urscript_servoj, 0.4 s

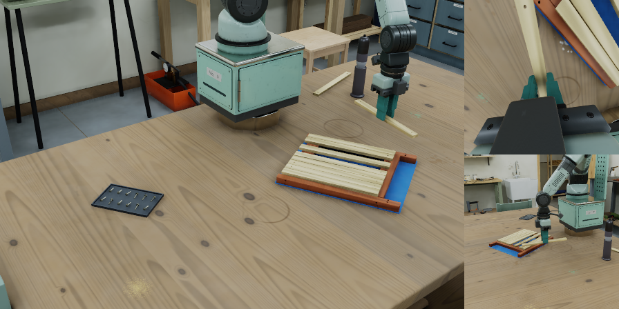R joints -69 57 -42 114 66 39 -11, 348 222 86, -1 -1 -100, -13 -99 1, 20. Camera 1258 -960 778, -71 50 -50, 58 82 0
servoj([-1.2009, 0.9959, -0.7403, 1.9953, 1.1564, 0.6740, -0.1938])
rq_move(199)

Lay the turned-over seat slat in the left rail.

servoj([-0.9867, 0.9286, -0.6831, 2.1150, 1.1827, 0.5817, -0.7623])
rq_move(254)
